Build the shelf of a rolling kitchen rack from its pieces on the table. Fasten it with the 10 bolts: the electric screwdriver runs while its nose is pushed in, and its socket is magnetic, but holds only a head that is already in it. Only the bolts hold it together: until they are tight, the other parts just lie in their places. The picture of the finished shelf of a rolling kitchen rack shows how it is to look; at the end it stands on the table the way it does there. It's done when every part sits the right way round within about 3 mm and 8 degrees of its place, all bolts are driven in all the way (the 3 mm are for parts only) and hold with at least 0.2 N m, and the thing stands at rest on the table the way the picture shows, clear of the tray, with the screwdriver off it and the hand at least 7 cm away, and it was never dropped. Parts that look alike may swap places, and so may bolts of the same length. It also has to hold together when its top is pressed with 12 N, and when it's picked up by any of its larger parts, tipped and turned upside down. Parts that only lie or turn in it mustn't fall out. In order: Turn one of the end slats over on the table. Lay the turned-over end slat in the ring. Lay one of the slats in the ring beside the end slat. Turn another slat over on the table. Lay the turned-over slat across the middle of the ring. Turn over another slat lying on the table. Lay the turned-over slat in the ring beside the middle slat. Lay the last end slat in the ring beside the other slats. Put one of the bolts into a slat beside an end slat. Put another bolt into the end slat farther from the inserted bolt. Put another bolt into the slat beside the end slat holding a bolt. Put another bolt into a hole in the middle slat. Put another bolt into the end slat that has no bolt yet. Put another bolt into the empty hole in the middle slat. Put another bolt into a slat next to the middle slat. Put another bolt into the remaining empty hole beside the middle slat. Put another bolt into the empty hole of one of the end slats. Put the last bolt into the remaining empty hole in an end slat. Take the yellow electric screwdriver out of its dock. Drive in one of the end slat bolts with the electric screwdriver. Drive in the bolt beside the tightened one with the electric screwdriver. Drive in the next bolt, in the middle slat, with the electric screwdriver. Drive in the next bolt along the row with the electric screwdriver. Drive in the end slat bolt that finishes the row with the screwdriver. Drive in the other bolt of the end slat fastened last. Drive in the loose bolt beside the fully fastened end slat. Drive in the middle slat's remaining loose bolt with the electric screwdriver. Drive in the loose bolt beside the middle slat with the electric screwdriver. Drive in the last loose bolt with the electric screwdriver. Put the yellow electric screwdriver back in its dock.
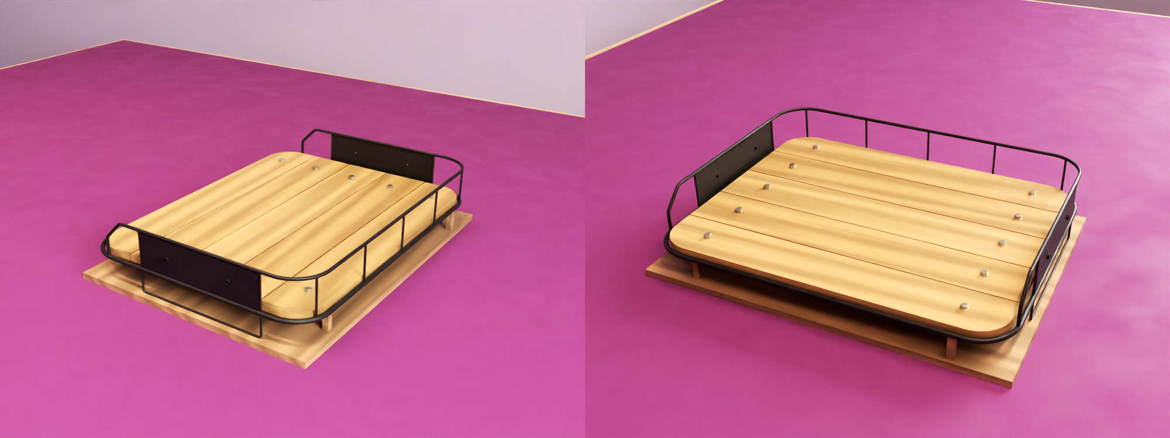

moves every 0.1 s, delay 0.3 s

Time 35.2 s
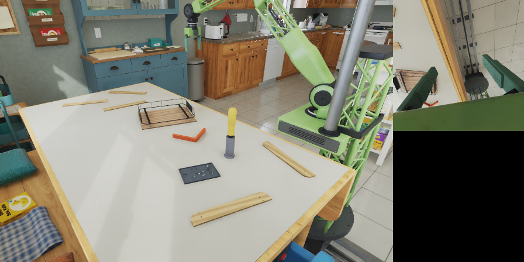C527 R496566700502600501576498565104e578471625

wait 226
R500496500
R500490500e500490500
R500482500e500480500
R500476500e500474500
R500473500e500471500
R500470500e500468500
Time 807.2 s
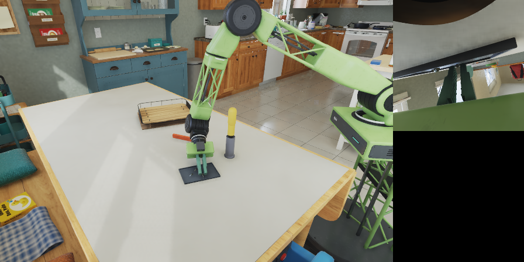C527 R507645438511550414599500512010e541504494

hold
R501504500501500500500
hold
R501503500
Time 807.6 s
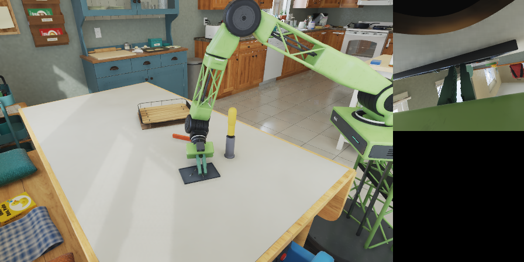C527 R507645438511549414599500512007e540504494

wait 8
R501502500
R501500500
R500499500
R500497500
R500491501
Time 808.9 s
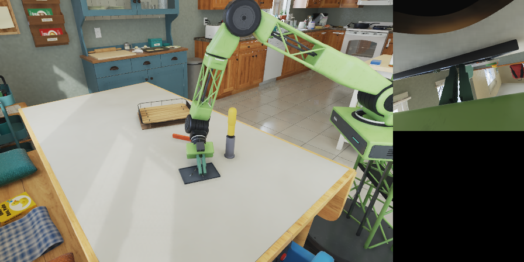C527 R507645438510550414599500512006e540504494

R500483505501500499500
R499474515503499497500
R498468526505498494500
R497469536507497492500
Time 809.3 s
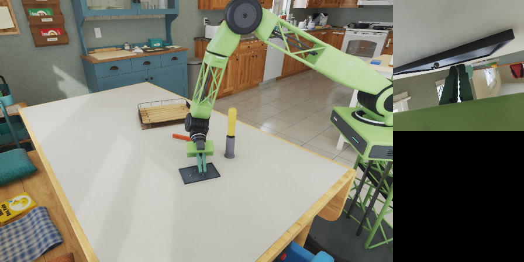C527 R507642439511550414599500512006e541502494

R496474543509497491500
R495480547511497491500
R495483549512498491500
R493488550513498491500
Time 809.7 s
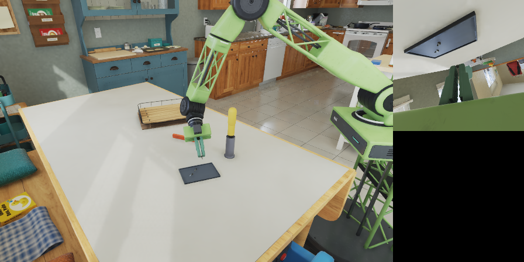C527 R506628454519557420598487515006e549489502

R492492552515499491500
R492496554516500492500
R493497555516500493500
R493500555517501494500
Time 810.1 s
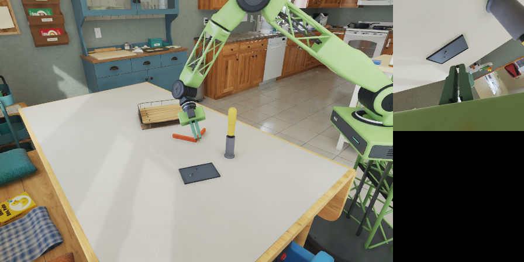C527 R503622473528567431596474513006e552485509

R493502555518502495500
R492502554518503496500
R490503554518503497500
R491504553519503498500
